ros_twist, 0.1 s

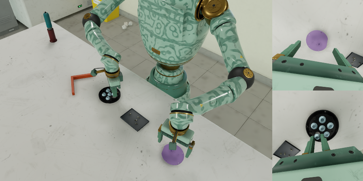R 471 6 798, -1 0 -100, -50 -86 0, 21. L 527 414 823, 0 -1 -100, 18 -98 1, 110. Camera 989 649 1630, -51 -49 -71, -69 72 0

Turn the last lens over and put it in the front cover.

right_twist: {linear: {x: 0.005, y: 0.001, z: -0.008}, angular: {x: 0.00, y: 0.00, z: 0.00}}
right_gripper: {position: 0.019}
left_twist: {linear: {x: 0.000, y: 0.000, z: 0.000}, angular: {x: 0.00, y: 0.00, z: 0.00}}
left_gripper: {position: 0.110}
